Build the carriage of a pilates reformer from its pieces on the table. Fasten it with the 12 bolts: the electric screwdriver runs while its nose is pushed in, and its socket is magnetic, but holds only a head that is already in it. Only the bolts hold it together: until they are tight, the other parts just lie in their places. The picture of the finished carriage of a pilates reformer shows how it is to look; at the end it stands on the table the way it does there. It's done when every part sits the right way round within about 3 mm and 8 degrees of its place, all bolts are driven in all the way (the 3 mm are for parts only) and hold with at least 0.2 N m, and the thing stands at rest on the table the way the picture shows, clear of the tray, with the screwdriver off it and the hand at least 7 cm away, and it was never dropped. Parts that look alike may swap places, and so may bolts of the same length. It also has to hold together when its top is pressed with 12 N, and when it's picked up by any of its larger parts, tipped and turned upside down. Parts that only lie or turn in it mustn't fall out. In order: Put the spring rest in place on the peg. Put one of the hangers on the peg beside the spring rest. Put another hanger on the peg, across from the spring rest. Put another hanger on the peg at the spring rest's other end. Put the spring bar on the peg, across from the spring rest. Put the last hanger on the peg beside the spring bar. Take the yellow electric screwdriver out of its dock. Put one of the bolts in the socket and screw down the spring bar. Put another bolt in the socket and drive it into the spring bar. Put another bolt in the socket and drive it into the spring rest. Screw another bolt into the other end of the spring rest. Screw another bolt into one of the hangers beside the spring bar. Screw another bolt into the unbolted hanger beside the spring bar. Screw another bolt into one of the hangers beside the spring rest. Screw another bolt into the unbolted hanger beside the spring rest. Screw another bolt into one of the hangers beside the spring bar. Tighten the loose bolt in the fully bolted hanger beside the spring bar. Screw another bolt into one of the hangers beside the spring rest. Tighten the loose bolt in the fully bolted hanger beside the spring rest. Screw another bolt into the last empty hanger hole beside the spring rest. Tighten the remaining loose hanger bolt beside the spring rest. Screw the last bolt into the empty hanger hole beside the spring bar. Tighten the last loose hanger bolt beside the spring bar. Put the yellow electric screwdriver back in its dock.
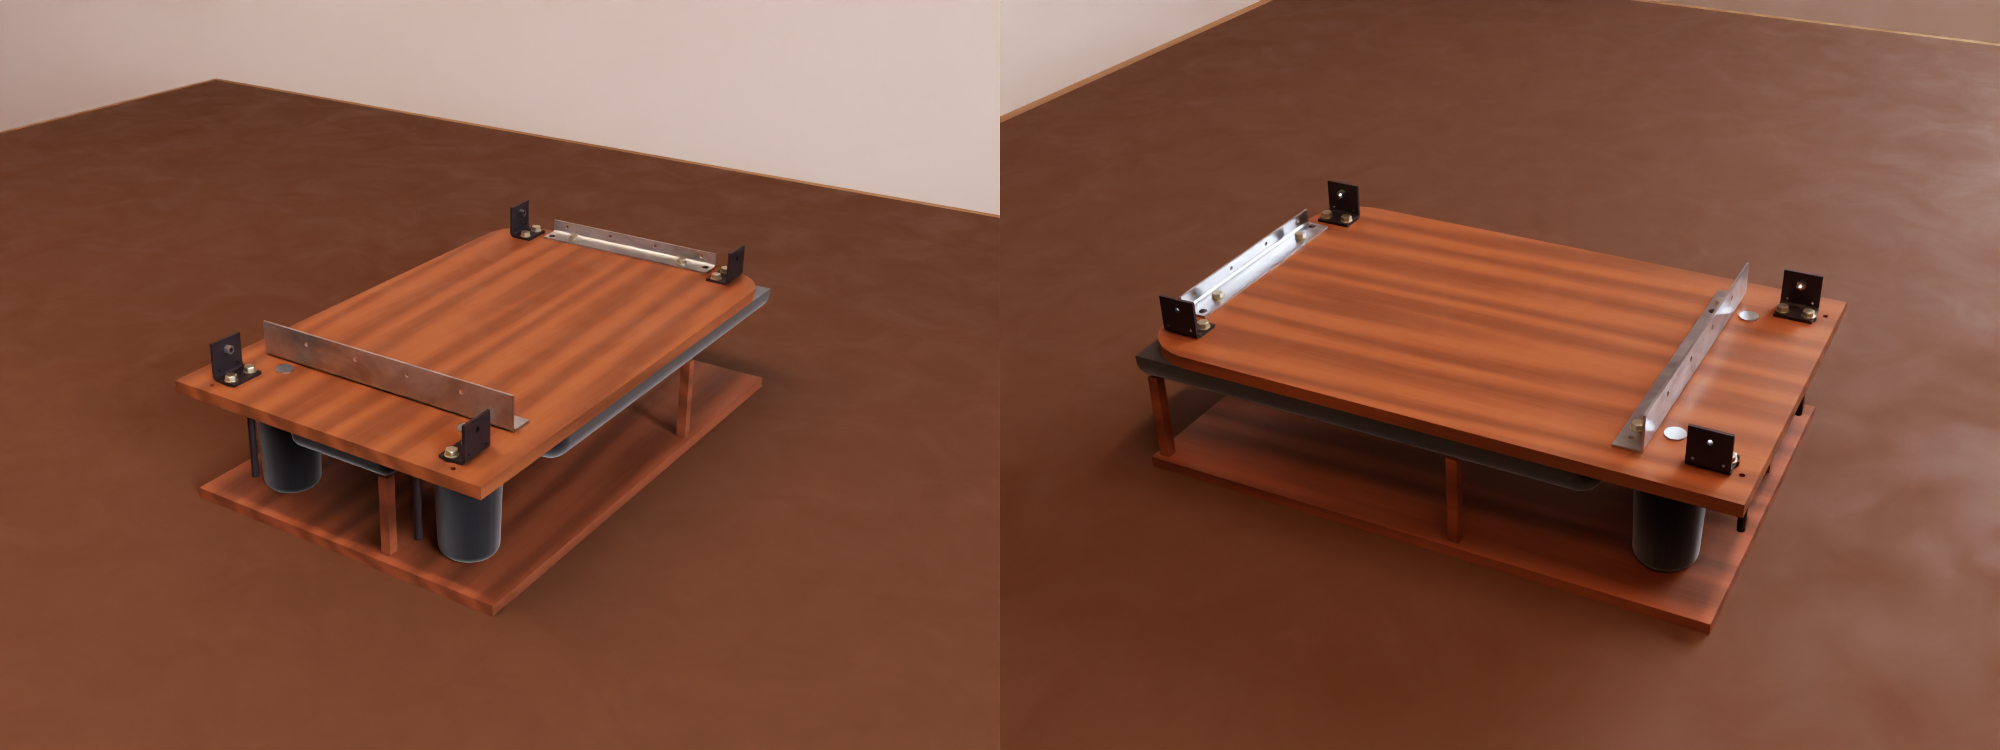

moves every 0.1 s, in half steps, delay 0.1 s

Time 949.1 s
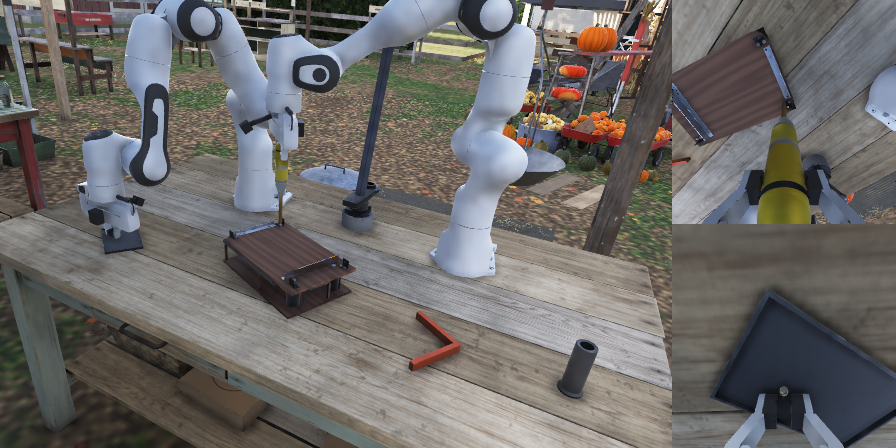C526 R354663542500600500587500450011e402519583 L472595541500600499470501595034e584501537

hold
R500500500500500500489
hold
hold
hold
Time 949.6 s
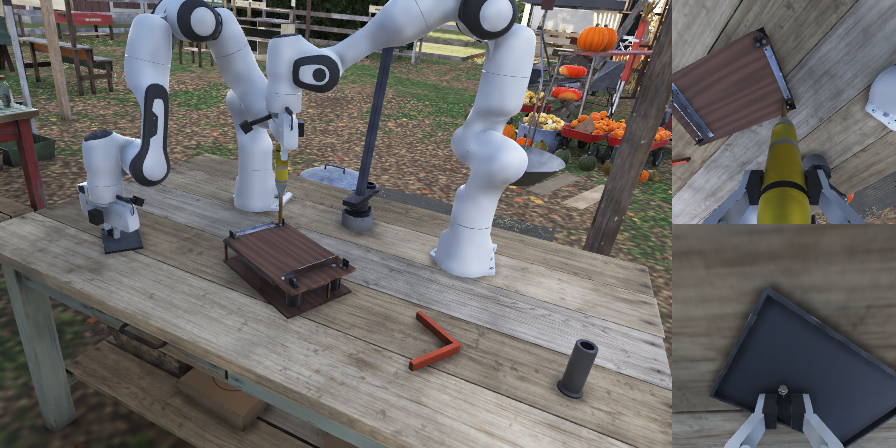C526 R354663541500600500587500450008e402519583 L472595541500600499470501595034e584501537

hold
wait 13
R500492500 L500500500
R500480500 L500504500
R498468501500504500500 L500506500
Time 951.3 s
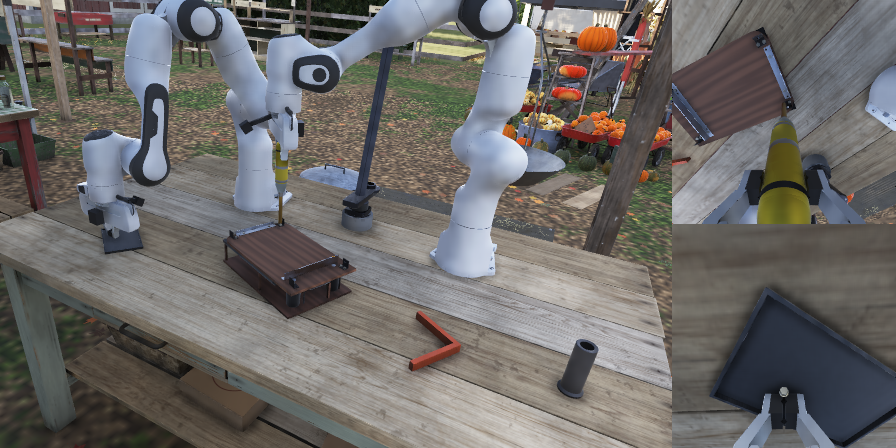C526 R354663542500600500587500450002e402519583 L472595541500600499470501595034e584501537

R500458500500510500500 L500506500
R506454498499524498500 L500504500
R515452496500540497500 L500506500
R523458497501552494500 L500508500
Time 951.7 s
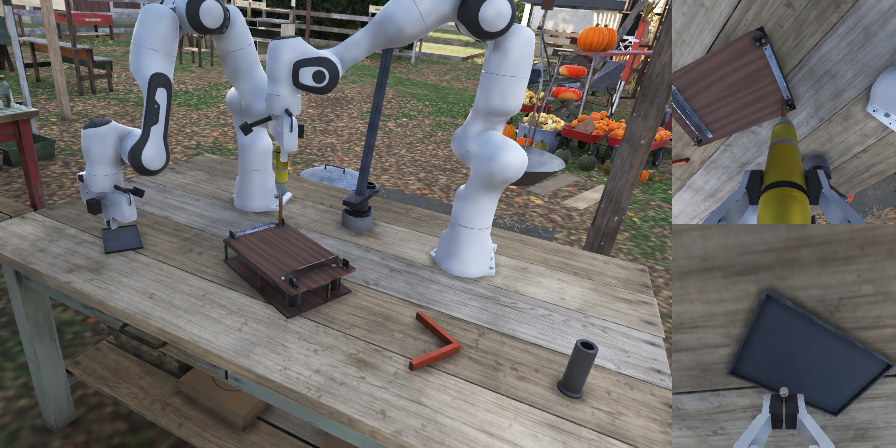C526 R355655541500600499582500442002e407514587 L472596541500600499470501595034e583502537

R529460495499554493500
R536464494497552490500 L500508500
R542466489497552487500
R546468486497550484500 L503508500
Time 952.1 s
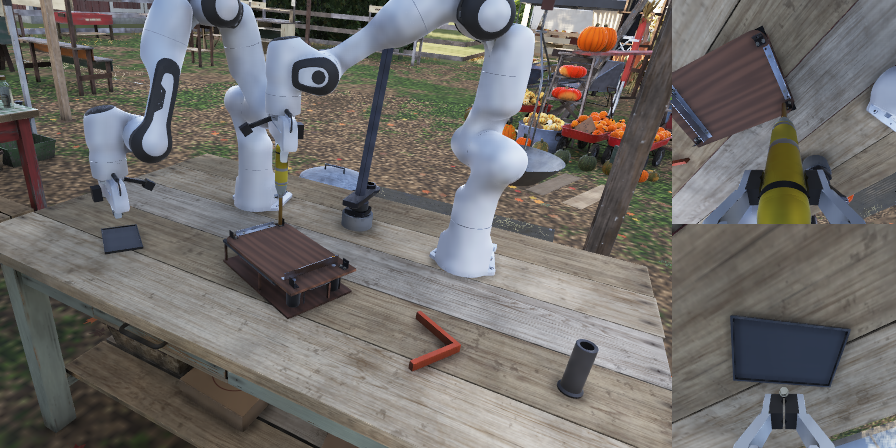C526 R361646540504600497553496416002e415509592 L472597541500600499470501595034e583502537

R547470488498548481500
R550470488497544477500 L503508497
R553472486496542473500
R554474484496540470500 L500510497
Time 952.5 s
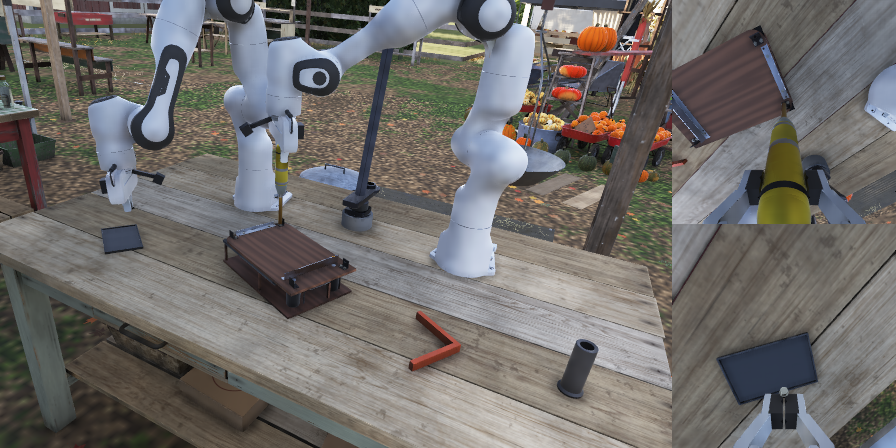C526 R371640538515598492518489402002e422505596 L472597542500600500470500595034e583502537

R556476486496536467500
R557476488495532463500 L500512497
R558478486494530458500
R557478485493526457500 L503512497
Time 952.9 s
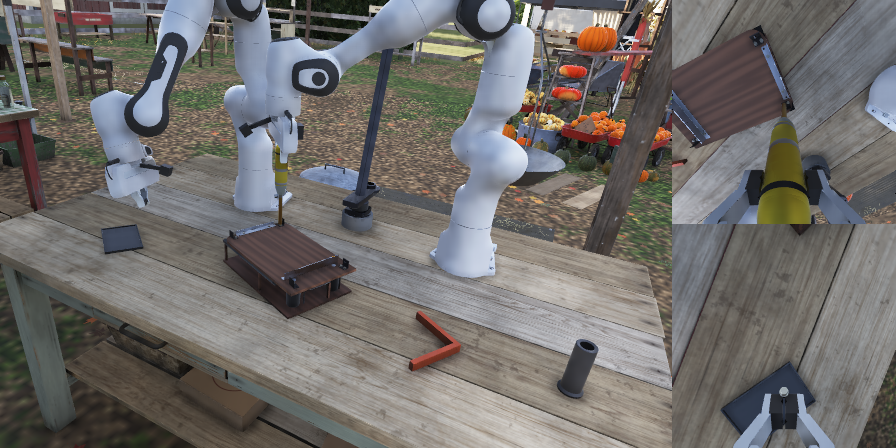C526 R383634535534592482488486402002e426503600 L471597542500600500470500595034e583502537

R556480483494522454500 L503512497
R556478483492518452500
R557480482489514452500 L503514497
R557480482488512450500
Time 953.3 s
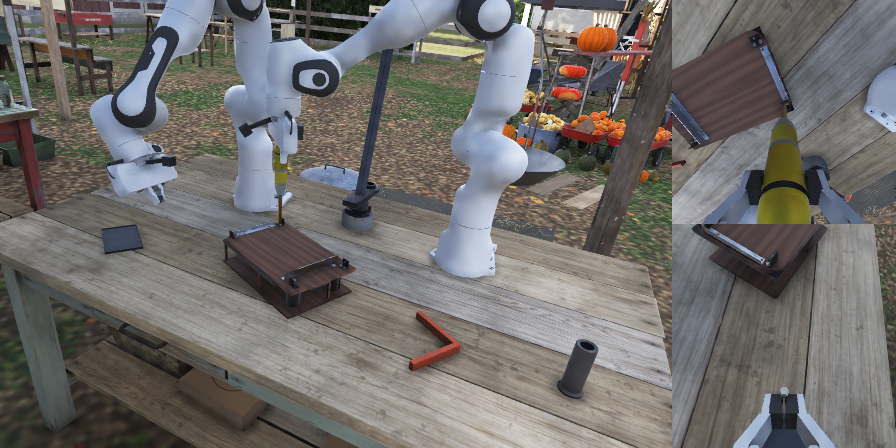C526 R397629531560574469465490407002e426503600 L471597542499600500470500595033e583502537

R557484485487508449500
R554484484484506449500
R553486483481504448500
R552486481481504448500 L505514496
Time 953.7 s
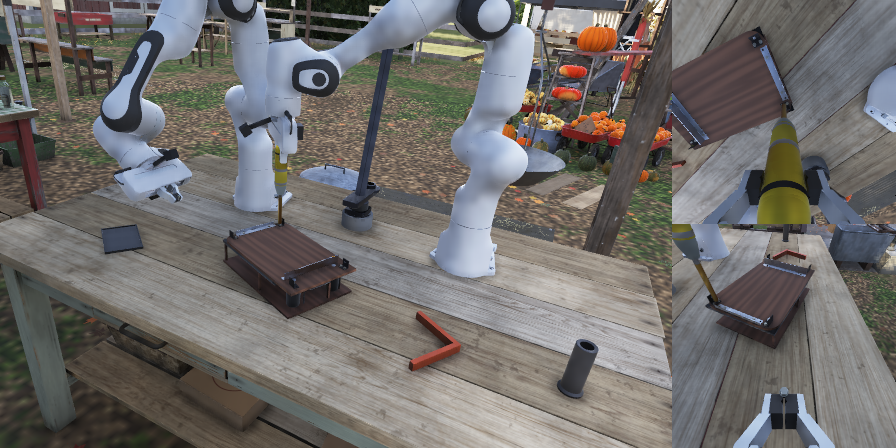C526 R408626528578549461457496410002e421505597 L471597542499600500470500595033e583502537

R552488481481502451500
R547492482480500457500
R539494484483500463500
R529496485486502473500
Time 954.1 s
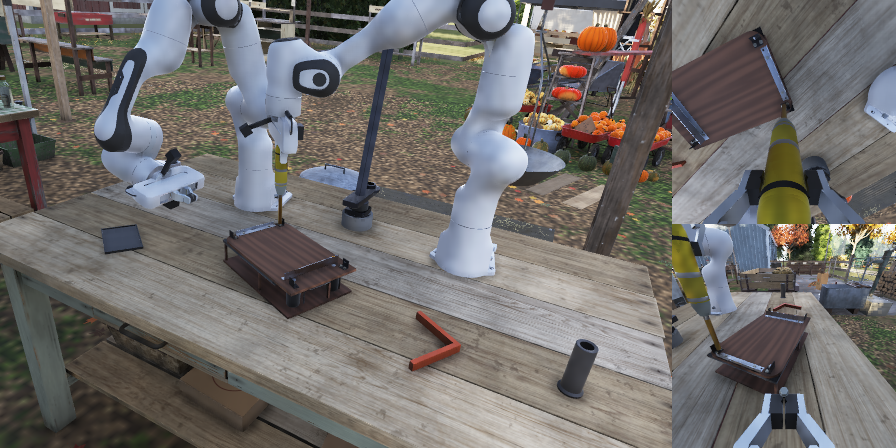C526 R419623524588516456455499411002e412510590 L471597542499600500470500595033e583502537

R521498488492502483500
R515500493495500491500
hold
hold
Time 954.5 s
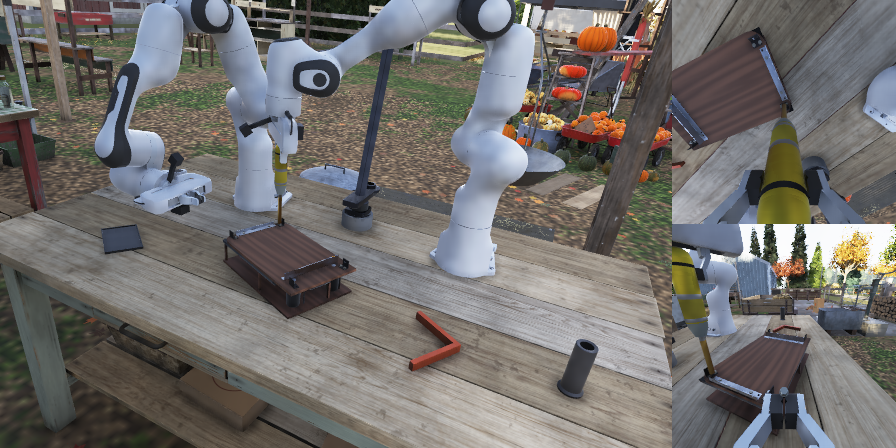C526 R424622522589500454454500411002e408514586 L471597542499600500470499595033e583502537

hold
hold
hold
L505510496496496498500
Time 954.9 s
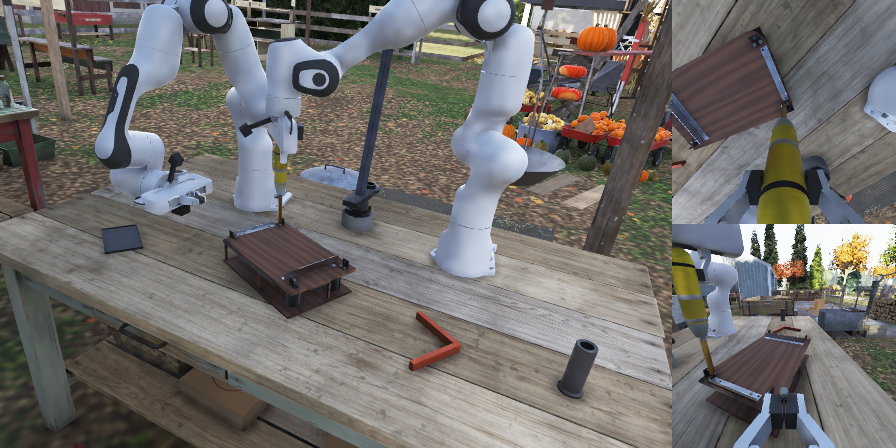C526 R424622522589499454454500411002e408514586 L471597542499600500470500595033e583502537

L505502496496490498500
L503494497
L502486499497496500500
L500488500
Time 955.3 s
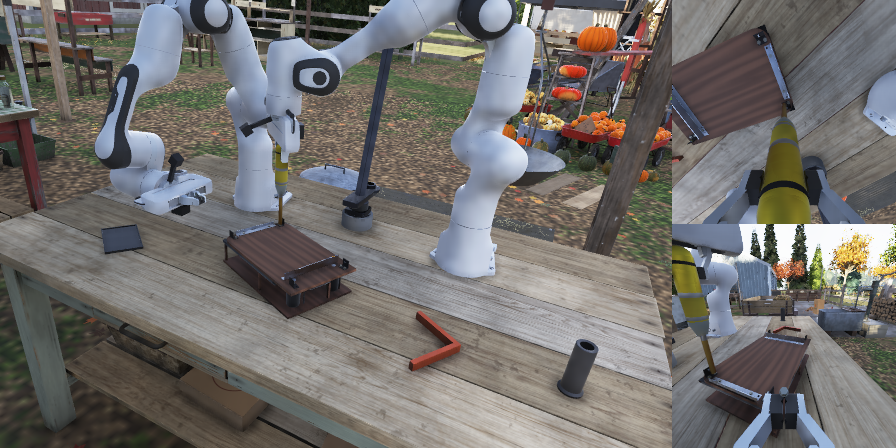C526 R424622522589500454454500411002e408514586 L472596541500600499466500594033e584501537

L500488500500500500500
hold
hold
hold
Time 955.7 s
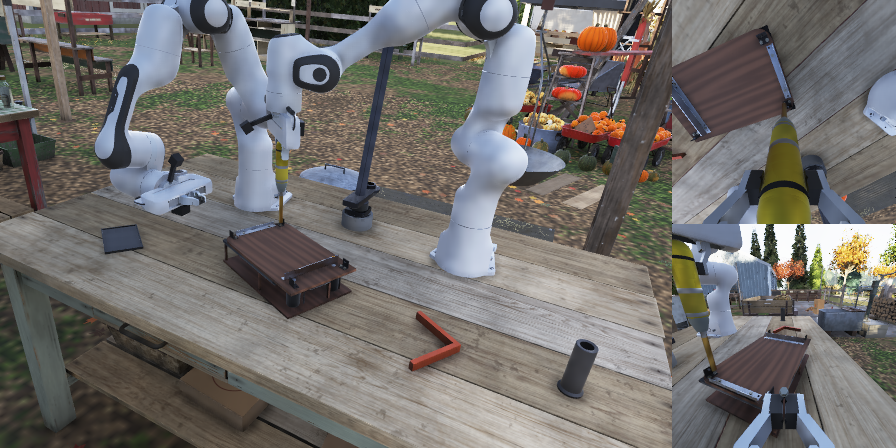C526 R424623522589500454454500411002e408514586 L472595541500600499465501594033e584501537

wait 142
L498500501
L498502501
L500502500
L500502500
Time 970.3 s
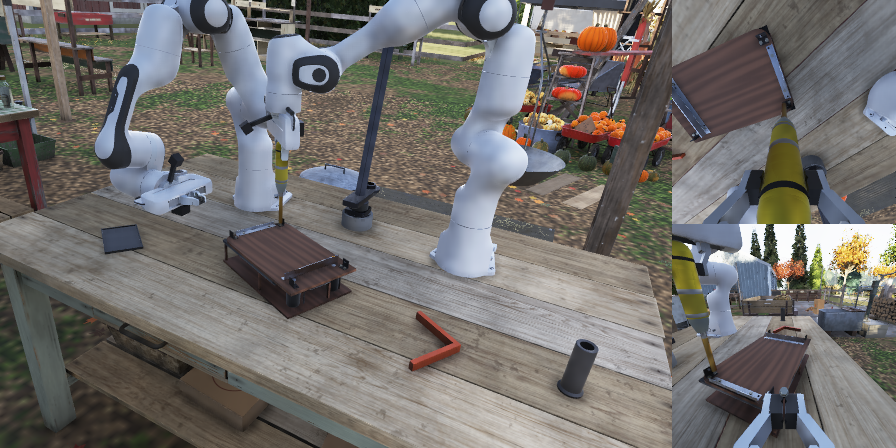C526 R424623522589500454454500411002e408514586 L472596541500600499465501594033e584501537

hold
hold
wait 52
L500500500
L502502499
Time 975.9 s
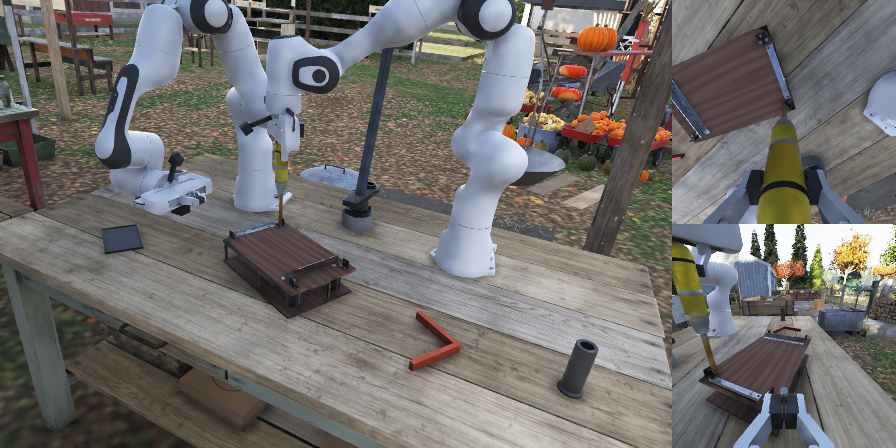C526 R424623522589500454454500411002e408514586 L472596541500600499465501594033e584501537

L502506499
L500504500
L500504500
L500506500
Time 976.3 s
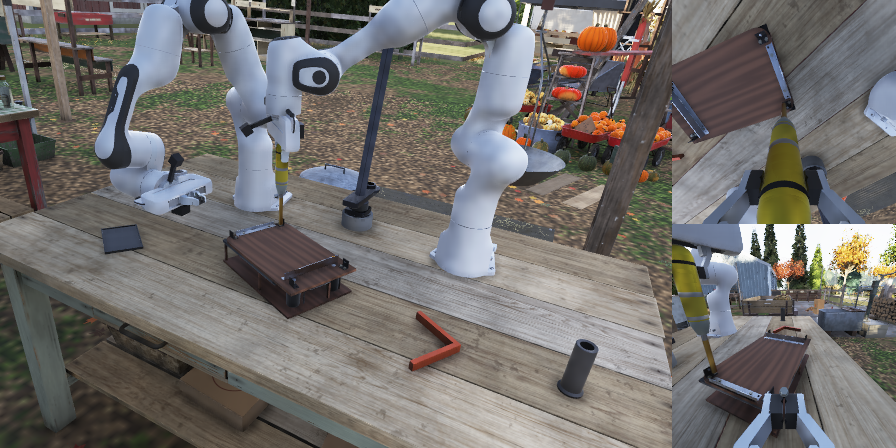C526 R424623522589500454454500411002e408514586 L472597541500600499465501594033e583502537

L500508500
hold
hold
L503508500
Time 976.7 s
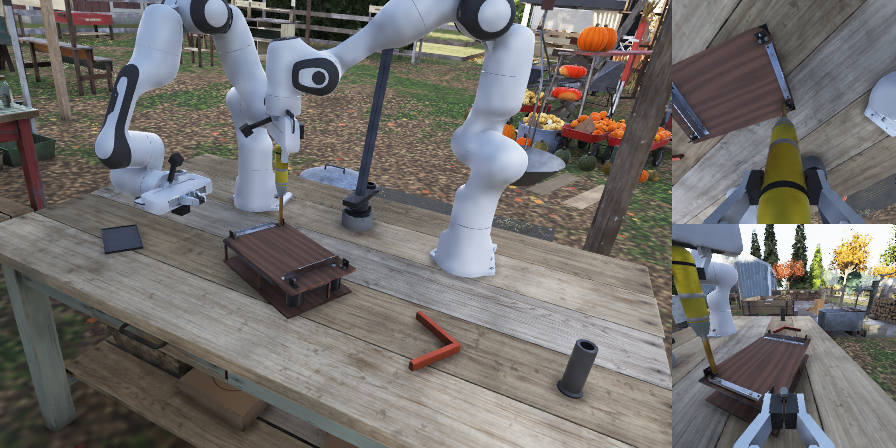C526 R424622522589500454454500411002e408514586 L472597541501600499465501594033e583502537

hold
hold
L500508500
L500508500
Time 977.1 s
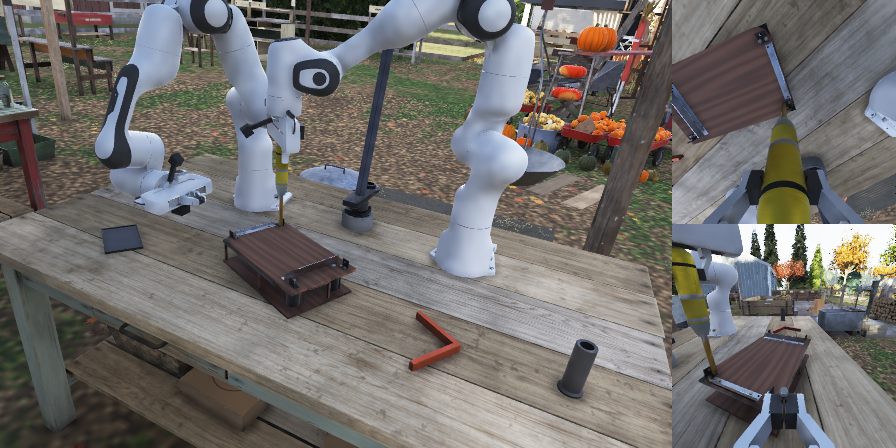C526 R424622522589500454454500411002e408514586 L472597541500600499465501594033e583502537

L500508500
L500508500
L500510500
hold
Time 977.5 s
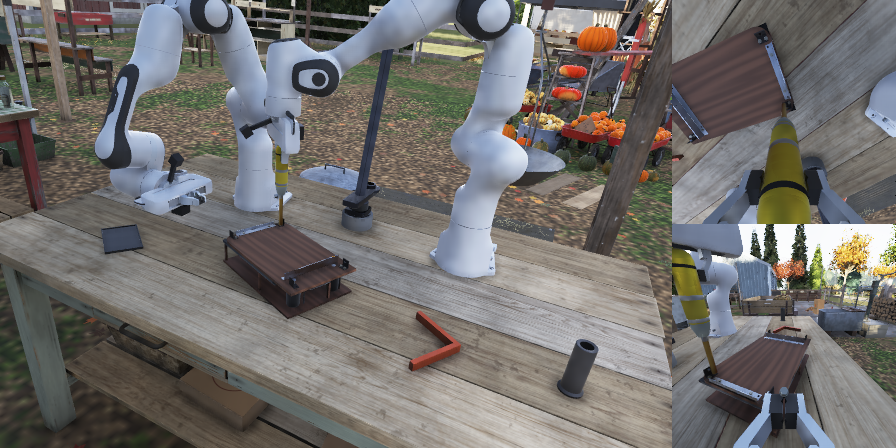C526 R424622522589500454454500411002e408514586 L472598541500600499465501594033e583502537

L500510500
hold
hold
L502508499
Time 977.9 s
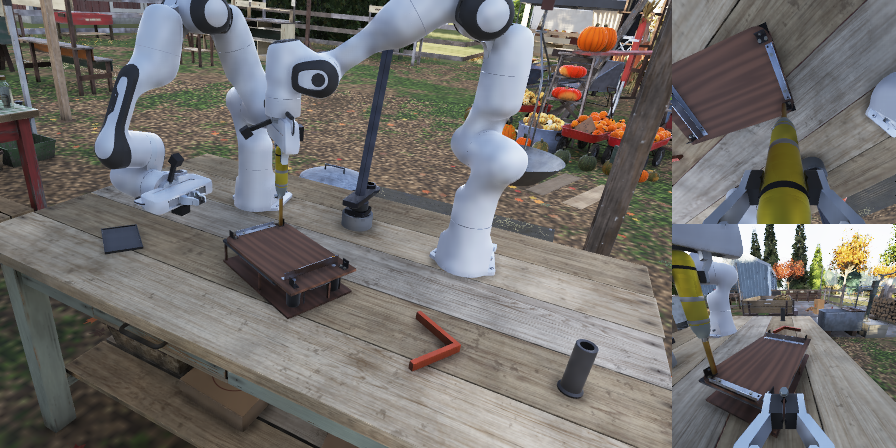C526 R424622522589500454454500411002e408514586 L472598541501600499465501594033e582502537

hold
hold
hold
hold
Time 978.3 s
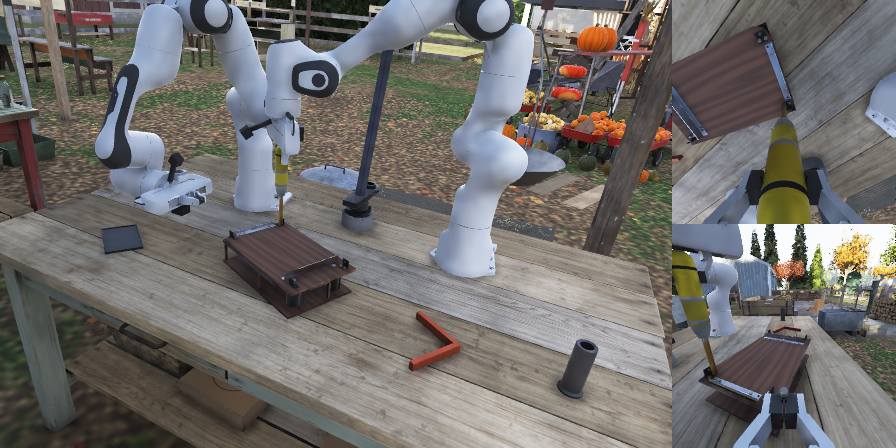C526 R424622522589500454454500411002e408514586 L472598541500600499465501594033e583502537

hold
hold
hold
hold
